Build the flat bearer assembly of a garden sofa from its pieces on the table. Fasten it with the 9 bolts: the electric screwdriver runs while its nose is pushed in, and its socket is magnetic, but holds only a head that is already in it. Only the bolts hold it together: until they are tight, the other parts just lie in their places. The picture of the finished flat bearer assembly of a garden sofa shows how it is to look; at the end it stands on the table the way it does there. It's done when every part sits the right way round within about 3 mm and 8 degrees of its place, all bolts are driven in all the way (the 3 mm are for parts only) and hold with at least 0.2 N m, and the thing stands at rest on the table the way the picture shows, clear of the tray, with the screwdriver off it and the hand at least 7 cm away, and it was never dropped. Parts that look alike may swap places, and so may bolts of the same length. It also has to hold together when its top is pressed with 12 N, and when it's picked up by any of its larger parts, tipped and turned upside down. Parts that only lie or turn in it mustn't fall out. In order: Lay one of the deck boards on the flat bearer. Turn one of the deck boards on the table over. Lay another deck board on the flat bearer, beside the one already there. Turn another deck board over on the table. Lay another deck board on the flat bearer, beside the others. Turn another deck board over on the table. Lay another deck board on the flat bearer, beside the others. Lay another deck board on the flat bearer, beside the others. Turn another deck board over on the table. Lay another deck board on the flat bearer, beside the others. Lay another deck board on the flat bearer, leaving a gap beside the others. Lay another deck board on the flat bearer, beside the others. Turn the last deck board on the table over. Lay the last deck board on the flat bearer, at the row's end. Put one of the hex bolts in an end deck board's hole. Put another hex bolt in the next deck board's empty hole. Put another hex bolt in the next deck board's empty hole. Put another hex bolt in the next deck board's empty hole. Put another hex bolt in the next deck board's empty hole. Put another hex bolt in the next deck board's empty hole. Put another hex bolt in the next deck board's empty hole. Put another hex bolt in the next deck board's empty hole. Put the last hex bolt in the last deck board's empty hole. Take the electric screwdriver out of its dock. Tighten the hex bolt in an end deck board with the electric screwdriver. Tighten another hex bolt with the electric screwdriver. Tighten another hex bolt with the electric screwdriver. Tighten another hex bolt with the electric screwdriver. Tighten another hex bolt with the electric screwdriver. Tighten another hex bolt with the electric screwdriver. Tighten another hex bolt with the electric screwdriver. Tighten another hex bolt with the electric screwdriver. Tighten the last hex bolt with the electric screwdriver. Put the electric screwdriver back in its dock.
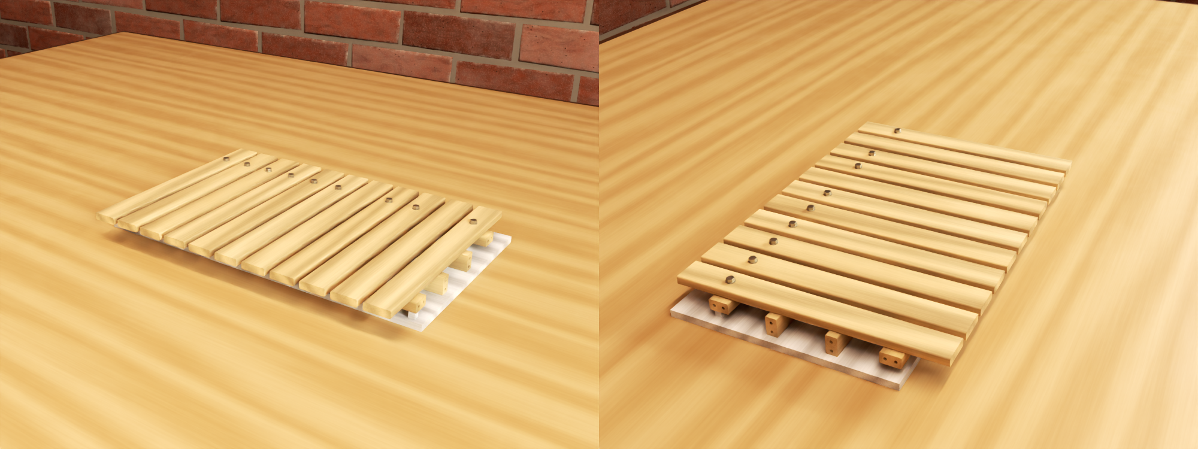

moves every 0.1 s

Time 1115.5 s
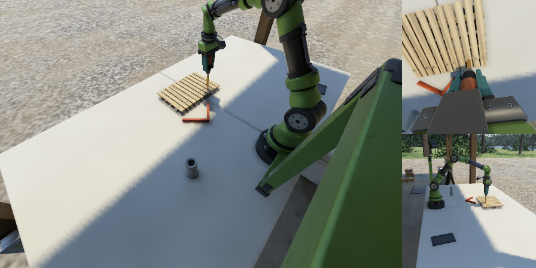C554 R513599431501600501569499572033e553519369

R500506500
R499507500
R499508500
R500506500
R500505500
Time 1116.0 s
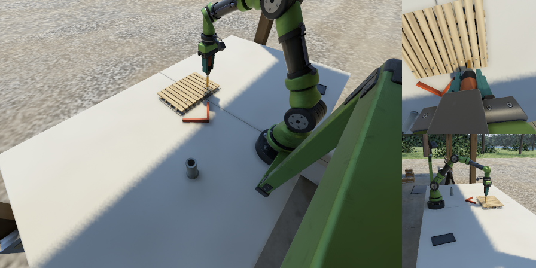C554 R513601431501600501569499572033e553519369

R500505500
R500506500
hold
hold
hold
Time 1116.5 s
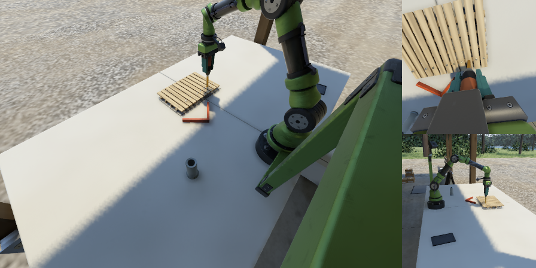C554 R513601431501600500569499572033e553519369

R501506500
hold
hold
hold
hold
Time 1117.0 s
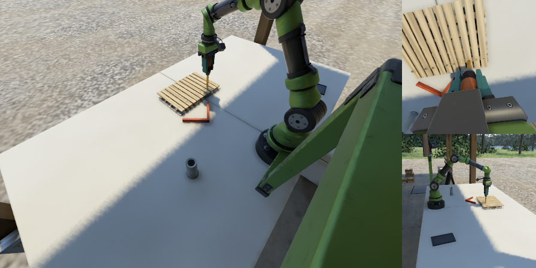C554 R513601431500600500569499572033e553519369

hold
hold
R500505500
hold
R500505500
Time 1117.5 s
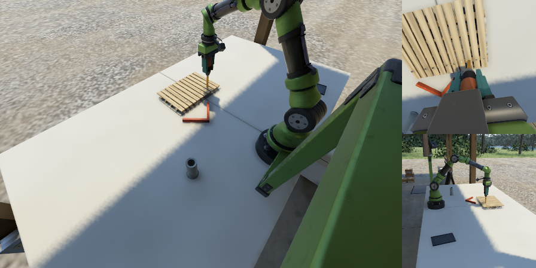C554 R513601431500600500569499572033e553519369

R500506500
hold
hold
hold
hold
